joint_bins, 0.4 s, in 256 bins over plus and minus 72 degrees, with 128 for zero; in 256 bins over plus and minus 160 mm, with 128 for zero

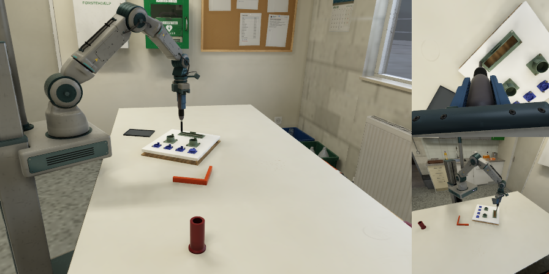R joints 6 43 19 89 -17 51 30, 631 68 179, 2 0 -100, -18 -98 0, 34. Torso joints 545. Base. Camera -253 -1186 569, 60 72 -34, 77 -64 2

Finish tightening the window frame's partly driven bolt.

120 129 124 123 124 135 134 1 128 128 128 128
